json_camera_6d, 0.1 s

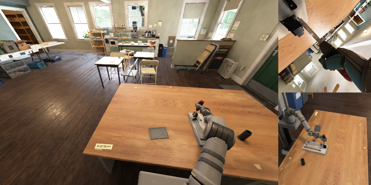R 559 97 828, 73 -35 59, -68 -36 64, 0, tips 31 55 86, 16 30 60, 5 29 60. Base. Camera 732, 0 -80 -59
{"arm": {"position": [0.559, 0.097, 0.828], "rotation": [0.012, 0.868, 0.497, -0.681, -0.357, 0.639], "gripper": 0.000, "thumb": [0.031, 0.055, 0.086], "index": [0.016, 0.030, 0.060], "middle": [0.005, 0.029, 0.060]}, "base": [0.000, 0.000, 0.000]}

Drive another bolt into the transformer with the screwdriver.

{"arm": {"position": [0.563, 0.100, 0.832], "rotation": [0.009, 0.869, 0.495, -0.682, -0.357, 0.639], "gripper": 0.000, "thumb": [0.028, 0.061, 0.082], "index": [0.018, 0.037, 0.042], "middle": [0.005, 0.039, 0.046]}, "base": [0.000, 0.000, 0.000]}
